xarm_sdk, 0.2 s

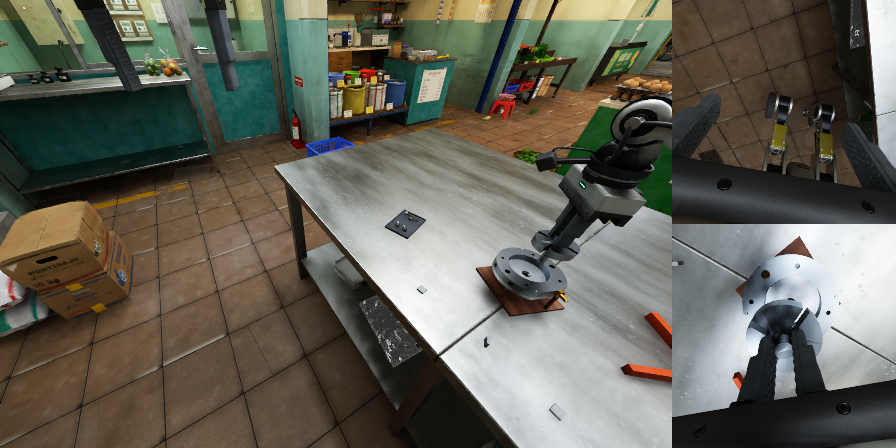R 458 -421 173, -1 0 -100, 96 -28 -1, 16. L 460 188 429, 0 0 -100, -1 -100 0, 110. Base. Head 0 40. Camera 126 0 482, 77 0 -64, 0 -100 0
right.set_servo_cartesian([458.1, -420.9, 172.5, -179.7, 0.2, 73.8])
right.set_gripper_position(123)
left.set_servo_cartesian([459.7, 187.9, 428.8, 179.9, 0.2, -0.3])
left.set_gripper_position(850)
base.move(0.0, 0.0, 0.0)
head.move(0.1, 40.0)

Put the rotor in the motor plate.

right.set_servo_cartesian([465.3, -423.6, 163.2, -179.6, 0.2, 90.5])
right.set_gripper_position(0)
left.set_servo_cartesian([459.2, 188.0, 429.1, 179.9, 0.2, -0.4])
base.move(0.0, 0.1, 0.0)
